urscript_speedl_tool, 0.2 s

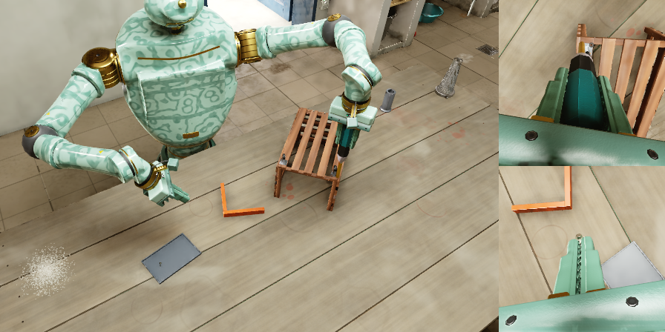R -177 868 717, 57 80 17, 29 0 -96, 2. L 269 740 812, 0 100 1, -88 0 48, 29. Base. Camera 1038, 0 72 70, 100 -1 0

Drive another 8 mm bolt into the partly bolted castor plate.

speedl(in_tool([0.000, 0.000, 0.000, 0.00, 0.00, 0.00]), a=5) # right
rq_move(255) # right
speedl(in_tool([0.000, 0.000, 0.000, 0.00, 0.00, 0.00]), a=5) # left
rq_move(255) # left
set_base([0.000, 0.000, 0.00])
